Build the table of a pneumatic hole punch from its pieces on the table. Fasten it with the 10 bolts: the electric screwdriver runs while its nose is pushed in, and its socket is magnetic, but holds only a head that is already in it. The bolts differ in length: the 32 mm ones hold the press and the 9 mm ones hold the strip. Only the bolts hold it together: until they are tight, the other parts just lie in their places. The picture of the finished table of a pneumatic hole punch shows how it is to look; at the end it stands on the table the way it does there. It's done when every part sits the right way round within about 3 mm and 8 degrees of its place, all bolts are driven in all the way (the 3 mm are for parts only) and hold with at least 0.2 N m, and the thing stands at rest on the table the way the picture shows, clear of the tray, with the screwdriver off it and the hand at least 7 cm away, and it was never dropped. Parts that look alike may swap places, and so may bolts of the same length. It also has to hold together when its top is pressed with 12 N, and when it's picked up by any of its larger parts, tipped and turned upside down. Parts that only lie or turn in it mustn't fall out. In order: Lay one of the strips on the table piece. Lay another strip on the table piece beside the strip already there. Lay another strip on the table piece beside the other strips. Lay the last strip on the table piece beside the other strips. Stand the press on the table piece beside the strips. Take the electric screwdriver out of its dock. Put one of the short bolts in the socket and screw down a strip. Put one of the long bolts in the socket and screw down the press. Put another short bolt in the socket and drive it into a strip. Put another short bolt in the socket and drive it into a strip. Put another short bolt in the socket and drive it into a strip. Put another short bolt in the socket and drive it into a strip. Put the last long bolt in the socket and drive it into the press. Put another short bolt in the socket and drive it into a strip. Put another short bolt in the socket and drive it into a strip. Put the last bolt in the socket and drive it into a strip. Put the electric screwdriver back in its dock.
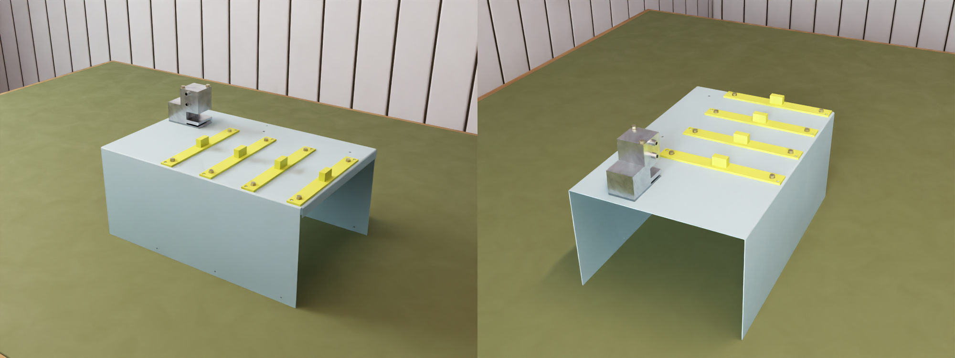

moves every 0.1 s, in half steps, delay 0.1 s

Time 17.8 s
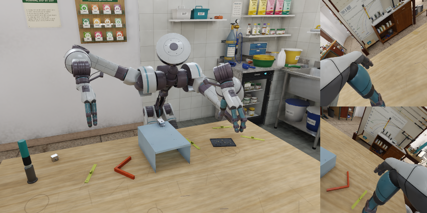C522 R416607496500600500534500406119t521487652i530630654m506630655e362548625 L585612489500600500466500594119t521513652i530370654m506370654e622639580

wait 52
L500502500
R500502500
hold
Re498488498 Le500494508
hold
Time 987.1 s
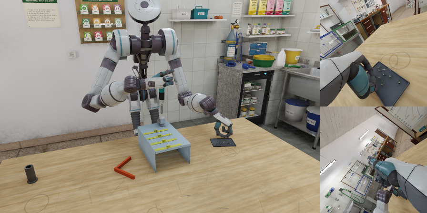C522 R520577570578499562562501422000t586617598i531553587m507553587e376632615 L605676567501599489405504531000t524450633i528435635m509445581e554651692

R543498492498494502500 L494454496489512519500t502497498
R544498495498496502500 L490456495484514525500
R544496495498496502500 L484458493482518531500
R542498494498494502500 L477466491480520533500
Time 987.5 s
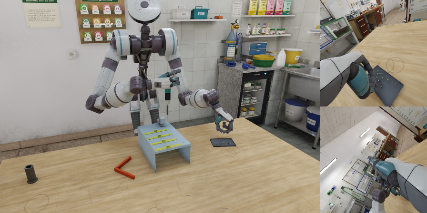C522 R529577568575499566566501425000t586617598i531553587m507553587e387633609 L602666565483596480409492541000t525451633i528435635m509445581e555651692

R542498494498494502500 L471472486480522535500e508498508
R545498493498496502500 L465478484478522537500
R547500493498496502500 L465480482478522537500t500496498
R545500493498494502500 L461486482478522537500
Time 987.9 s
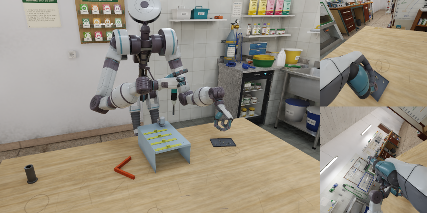C522 R537577567573499569569500427000t586617598i531553587m507553587e394632606 L595661562460587472418480554000t525451633i528435635m509445581e556650692

R545500493498494502500 L461486482478522537500
R545500491498496502500 L459484480478522539500
R545502493498496502500 L461486480478522539500e520494503
R545500493498496502500 L461488480478522537500e526494506
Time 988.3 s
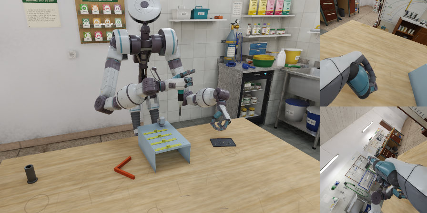C522 R546577566570499572572500430000t586617598i531553587m507553587e403632602 L586657558436570469434471569000t525450633i528435635m509445581e555651691

R545498493498494502500 L463488482478522537500
R544498495 L459488480478522539500
R541496490498496502500 L457486479478522537500e493496478
R541498492498496502500 L457486477478522537500e511492485
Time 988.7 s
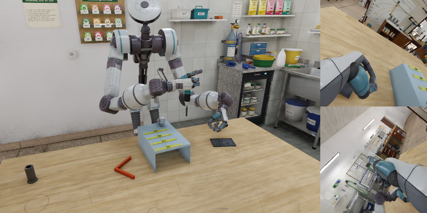C522 R555577565567499574574500433000t586617598i531553587m507553587e413630599 L577654554416547471454468583000t525450633i528435635m509445581e557650690

R543498492498494502500 L457486477478520537500
R544500495498494502500 L459488480480520537500e494494468
R543498492498496502500 L457488477480522537500e502490466
R541498492498496502500 L459486476480520535500e508486464
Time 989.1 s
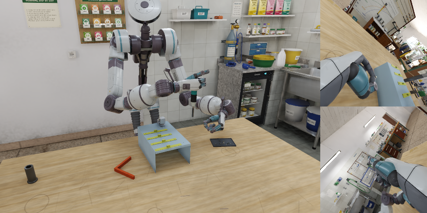C522 R564577563563499577577500437000t586617598i531553587m507553587e422628597 L568650550404521480474472593000t525450633i528435635m509445581e557649685

R536508494498496502500e533486488 L463492480482518531500e508488468
R532510496498496502500e519484483 L469490482484514525500t500497498e508490472
R522514495498498502500e503482482 L479494489489510517500
R514518497e497486486 L486496493493506512500t500496498
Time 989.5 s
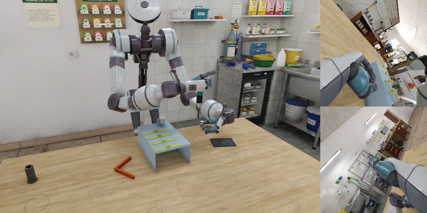C522 R571579562561499579579500439000t586617598i531553587m507553587e429625593 L561646546400498491492481598000t525450633i528435635m509445581e559646677

R506516498e494494494 L490498495498504508500
R502512500 L494500498
R502506500
hold
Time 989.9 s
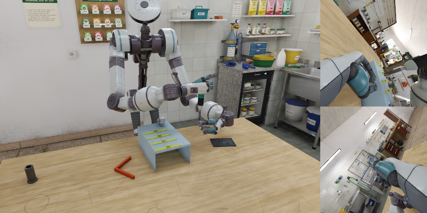C522 R572582562561499579579500439000t586617598i531553587m507553587e428624593 L559646545400495493494482598000t525450633i528435635m509445581e558645675

R500500500
hold
hold
hold
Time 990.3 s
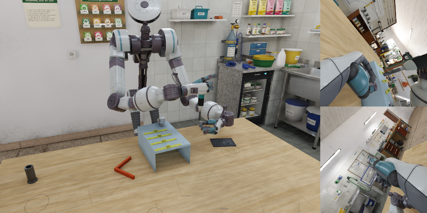C522 R572582561561499579579500439000t586617598i531553587m507553587e429624593 L559646545400495493494482598000t525450633i528435635m509445581e558645675

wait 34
R502500502
R502504502
R504514502
R504524502
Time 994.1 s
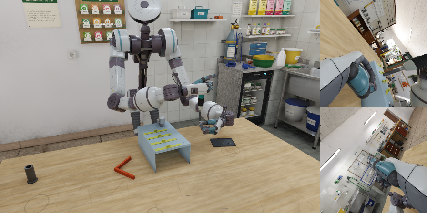C522 R573583562561499579579500439000t586617598i531553587m507553587e429625593 L559646545400495493494482598000t525450633i528435635m509445581e558645675

R506526502
R504524502
R502518502
R502516502
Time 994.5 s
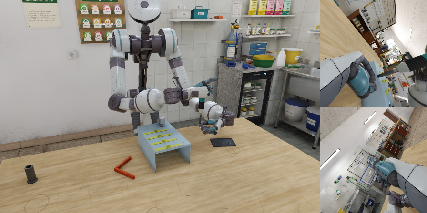C522 R574588562561499579579500439000t586617598i531553587m507553587e430626595 L559646545400495493494482598000t525450633i528435635m509445581e558645675

R504512502e502500500
R506512502
R508512502
R506512502
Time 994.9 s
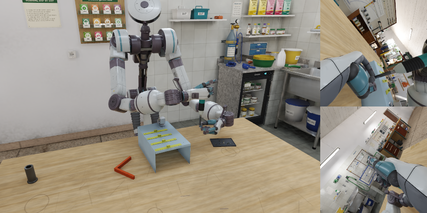C522 R574591562561500579579500439000t586616598i531553587m507553587e430627596 L559646545400495493494481598000t523450633i528435636m509445581e558645675

R504510502
R502508502
R500506502 L498494500
hold
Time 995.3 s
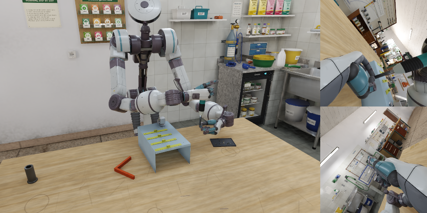C522 R575592563561502579579501439000t586616598i531553587m507552587e430627596 L559647545400495493494481598000t522449633i528434636m509445581e558645675

R498502500
R496500500 Lt504497498
R494494498
R492492498
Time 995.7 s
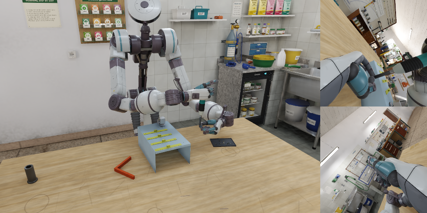C522 R575591562561502579579501439000t586616598i531553587m507552587e430627596 L559646545400495493494482598000t521449632i528434636m509445581e558645675

R494490498
R494492500
hold
R498498500
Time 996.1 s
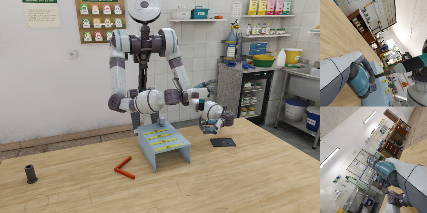C522 R574590562561500579579500439000t586616598i531553587m507553587e430627596 L559646545400495493494482598000t523450633i528434636m509445581e558645675

Lt502497499
hold
hold
Li500503498
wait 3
Lt502498499i500502499
L500502500m500500501
L500506500t502499499m500500502e510498503
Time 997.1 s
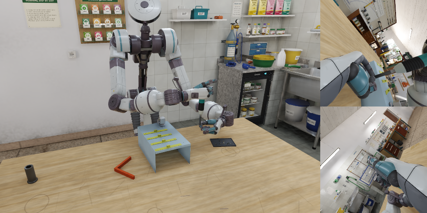C522 R574590562561500579579500439000t586616598i531553587m507553587e430627596 L559646545400495493494482598000t524450633i528434636m509445581e558645675

L500512500m500500503
L500516502m500500503
L500514502m500500503
L500510502t500499500e506498502
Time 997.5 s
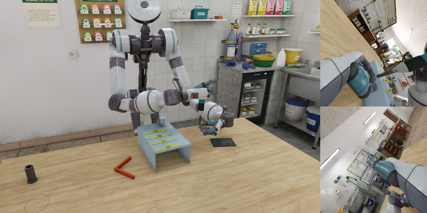C522 R574590562561499579579500439000t586616598i531553587m507553587e430627596 L559648545400495493494481598000t525450633i528435635m509445584e559645676

Lm500500502
L502502500i500501500
hold
hold
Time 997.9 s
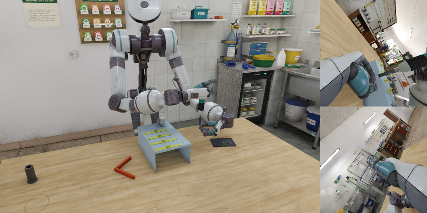C522 R574590562561499579579500439000t586616598i531553587m507553587e430627596 L559649546400495493494482598000t525450633i528435636m509446587e560645676

Lt500499499i500501499
Lm500500501
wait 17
Lt499499500
hold
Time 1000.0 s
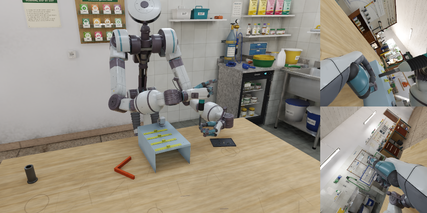C522 R574590562561499579579500439000t586616598i531553587m507553587e430627596 L559650545400495493494482598000t525450633i528435635m509446588e560645676

hold
hold
hold
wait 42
Lt501499499
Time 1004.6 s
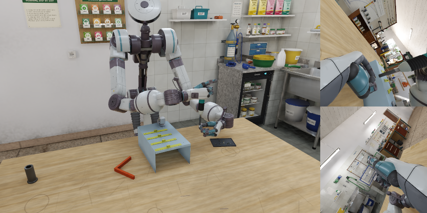C522 R574590562561499579579500439000t586616598i531553587m507553587e430627596 L559650545400495493494482598000t524450633i528435635m509446588e560645676

hold
hold
Lt500499500
hold
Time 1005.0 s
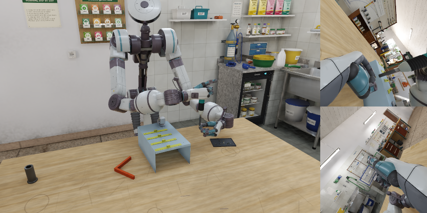C522 R574590562561499579579500439000t586616598i531553587m507553587e430627596 L559650545400495493494482598000t524450633i528435635m509446588e560645676

hold
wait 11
Lt501497498i501503498m500500498
Lm500500497
Lm500500496
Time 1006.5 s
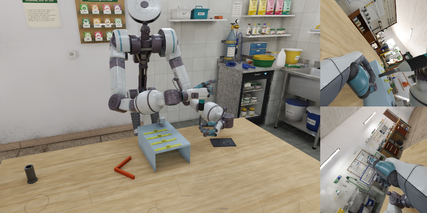C522 R574590562561499579579500439000t586616598i531553587m507553587e430627596 L559650545400495493494482598000t524450633i528435635m509446587e560645676

Lt500497499m500500496
hold
Lm500499498
hold
